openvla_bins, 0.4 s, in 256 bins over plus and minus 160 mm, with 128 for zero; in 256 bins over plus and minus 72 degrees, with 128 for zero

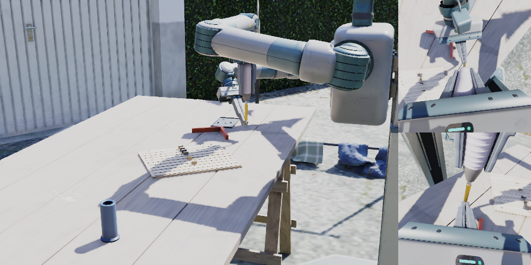R 180 -44 2007, 27 82 -51, -94 11 -31, 1. L 184 -160 1955, 1 96 30, 94 -11 32, 35. Base. Camera 618, -2 -96 -29

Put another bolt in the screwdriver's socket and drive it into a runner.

128 128 128 128 128 128 0 128 126 128 129 185 145 0 128 128 128
